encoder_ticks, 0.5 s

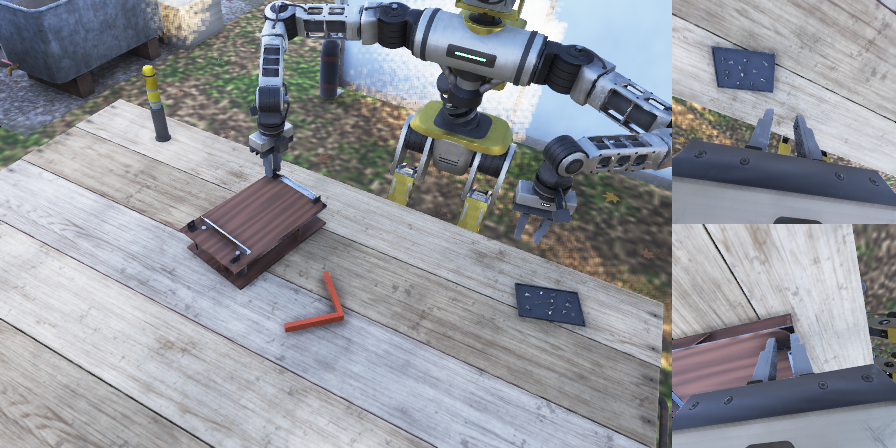R joints 72 76 -88 104 -98 77 -47, 390 -388 95, 0 0 -100, -97 24 0, 19. L joints 83 62 -83 114 -93 92 62, 401 260 181, 1 0 -100, 17 -98 0, 29. Torso joints 406. Base. Camera 1273 182 921, -66 -28 -70, -44 90 6
2872,2916,1049,3235,937,2919,1509,19,2989,2752,1102,3348,990,3089,2753,29,406,0,0,2048

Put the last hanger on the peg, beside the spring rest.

2870,2916,1048,3235,936,2916,1509,34,2989,2753,1102,3348,990,3090,2753,29,406,0,0,2048
